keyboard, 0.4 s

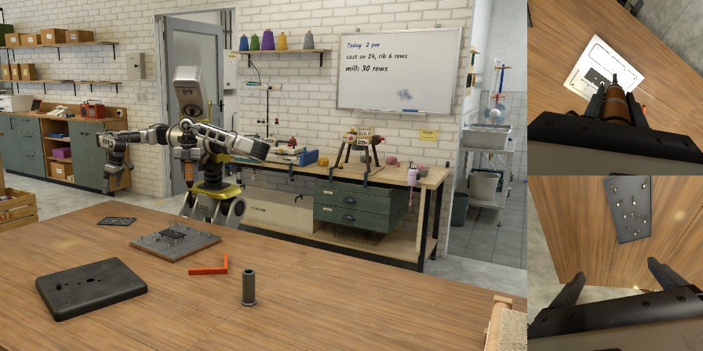R -707 521 1897, -25 97 4, -14 0 -99, 110. L -295 404 1647, 0 100 0, 98 0 -19, 36. Base. Camera 666, 0 24 97, 100 0 0

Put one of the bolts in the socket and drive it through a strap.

R> a6 w15 e2 L> a16 e2 x36 B 1 0 3.3
